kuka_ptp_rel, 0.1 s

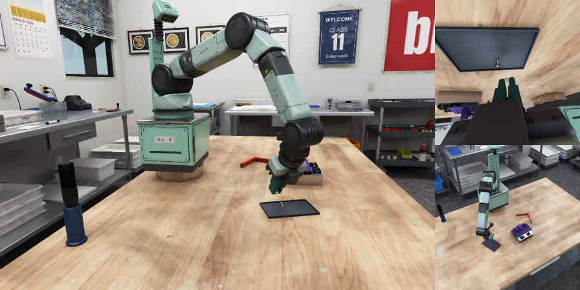R joints 30 65 -7 84 21 65 8, 386 -239 56, -28 47 -84, -85 -53 0, 8. Camera 391 -1065 372, -21 95 -22, 98 21 -2

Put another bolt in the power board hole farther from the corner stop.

PTP_REL {A1 -2.36, A2 -2.48, A3 -0.15, A4 4.23, A5 -1.75, A6 -6.25, A7 -2.04}
GRIP(0.0)
